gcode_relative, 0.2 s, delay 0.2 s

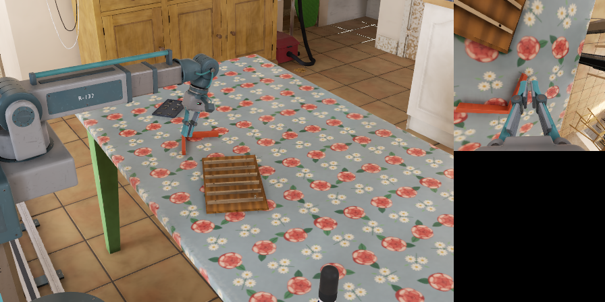R 567 39 88, -34 -1 -94, -94 -2 34, 6. Base. Camera -124 -1386 914, 44 75 -50, 86 -52 -2

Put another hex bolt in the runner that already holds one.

G91 G1 X-9.5 Y-42.5 Z1.0 A-5.6 B-1.1 C-3.0 S5.2
